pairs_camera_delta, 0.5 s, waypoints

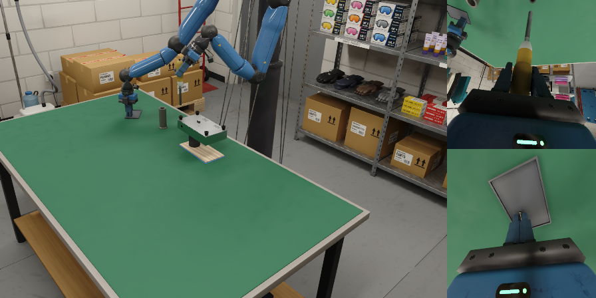R -529 -197 2301, -3 88 48, 98 12 -16, 5. L -204 -348 1850, -64 72 28, 18 49 -85, 39. Base. Camera 965, 3 -88 -48

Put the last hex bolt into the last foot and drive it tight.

R: position x=+0 y=+2 z=+1 rotation rx=+0.0 ry=+0.0 rz=+0.0 grip=+3 | L: position x=+0 y=+0 z=+0 grip=-39 | base forward=+0 left=+0 turn_left=+0.0
